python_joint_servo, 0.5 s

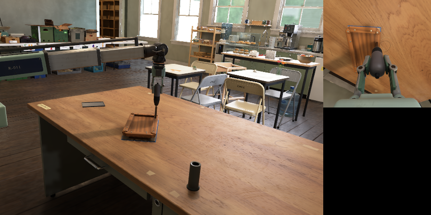R joints 18 96 207 207 0 -96 114, 876 -261 204, 0 0 -100, 75 -67 -1, 34. Torso joints 610. Base. Camera -147 -1303 578, 68 66 -31, 71 -70 6
arm.servo_j([0.307, 1.674, 0.207, 0.207, 0.003, -1.683, 1.994])
arm.gripper.move(0.034)
torso.move(0.610)
base.move(0.000, 0.000, 0.000)

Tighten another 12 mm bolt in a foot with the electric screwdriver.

arm.servo_j([0.308, 1.695, 0.207, 0.207, 0.002, -1.701, 1.994])
arm.gripper.move(0.024)
